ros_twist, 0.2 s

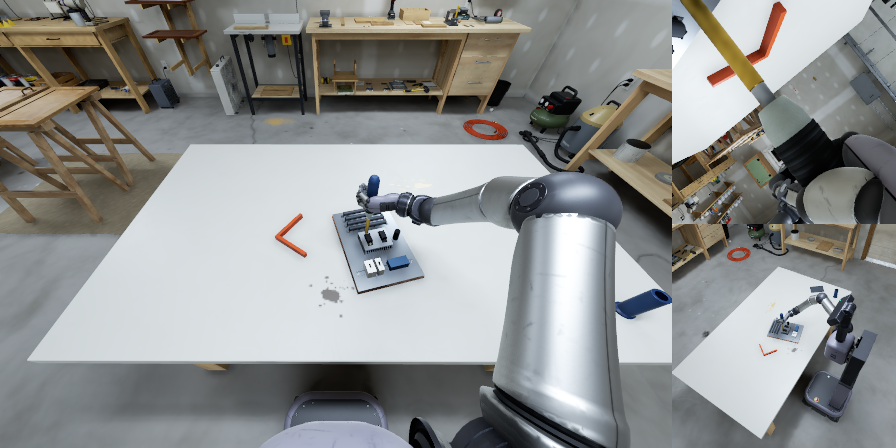R 638 -88 954, 92 37 -8, -38 91 -16, 0, tips 14 55 98, 17 60 105, 4 32 102, -10 44 100. Base. Head 0 50. Camera 129 -2 1404, 65 0 -76, 0 -100 0

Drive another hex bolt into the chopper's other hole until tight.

twist: {linear: {x: 0.002, y: -0.001, z: -0.008}, angular: {x: 0.00, y: 0.00, z: 0.00}}
gripper: {position: 0.000}
thumb: {thumb_x: 0.000, thumb_y: 0.000, thumb_z: 0.000}
index: {index_x: 0.000, index_y: 0.000, index_z: 0.000}
middle: {middle_x: 0.000, middle_y: 0.000, middle_z: 0.000}
ring: {ring_x: 0.000, ring_y: 0.000, ring_z: 0.000}
cmd_vel: {linear: {x: 0.000, y: 0.000}, angular: {z: 0.00}}
head: {pan: 0.00, tilt: 0.00}
